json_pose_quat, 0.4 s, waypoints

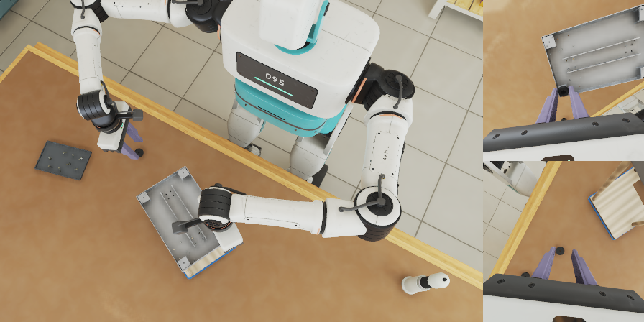R 376 -313 74, -6 14 -99, 93 36 0, 42. L 482 52 173, 1 5 -100, -55 -84 -5, 28. Base. Camera 624 176 1220, -30 -16 -94, -49 87 0
{"right": {"position": [0.376, -0.313, 0.074], "rotation": [0.063, -0.565, -0.822, -0.043], "gripper": 0.042}, "left": {"position": [0.482, 0.052, 0.173], "rotation": [0.025, -0.958, 0.286, 0.000], "gripper": 0.028}, "base": [0.000, 0.000, 0.000]}

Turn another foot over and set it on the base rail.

{"right": {"position": [0.370, -0.323, 0.012], "rotation": [0.002, -0.552, -0.834, 0.000]}, "left": {"position": [0.481, 0.051, 0.171], "rotation": [0.024, -0.958, 0.285, -0.001], "gripper": 0.025}}
